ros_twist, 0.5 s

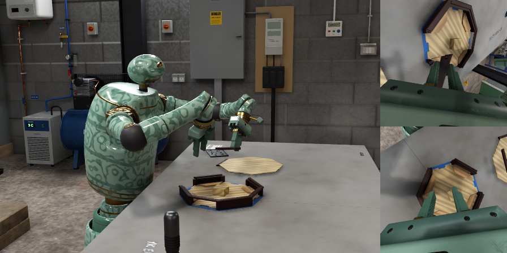R 440 -234 954, -18 38 -91, 39 88 29, 38. L 544 -7 916, -15 -60 -79, -42 -68 60, 21. Base. Camera 797 -1868 1373, -23 95 -19, 97 23 -2

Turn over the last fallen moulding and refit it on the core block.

right_twist: {linear: {x: 0.002, y: 0.129, z: 0.052}, angular: {x: 0.55, y: 0.88, z: -0.97}}
right_gripper: {position: 0.038}
left_twist: {linear: {x: -0.095, y: 0.017, z: 0.178}, angular: {x: -1.32, y: -0.43, z: -0.08}}
left_gripper: {position: 0.017}
cmd_vel: {linear: {x: 0.000, y: 0.000}, angular: {z: 0.000}}
